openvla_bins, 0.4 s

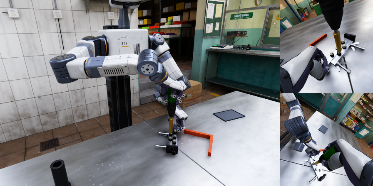R 129 39 699, 5 88 48, 93 -21 30, 23, tips 16 30 124, 24 65 125, 5 71 126, -10 43 56, -22 41 50. L 173 190 815, -14 98 13, -76 -19 62, 0, tips 18 -44 101, 20 -51 104, 7 -45 62, -10 -43 56, -21 -41 51. Camera 474, -2 -94 -35

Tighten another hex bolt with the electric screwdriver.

131 125 134 121 127 131 22 128 128 128 128 128 128 128 128 128 128 128 128 128 128 128 128 128 128 128 128 128 0 128 128 128 128 128 128 128 128 128 128 128 128 128 128 128
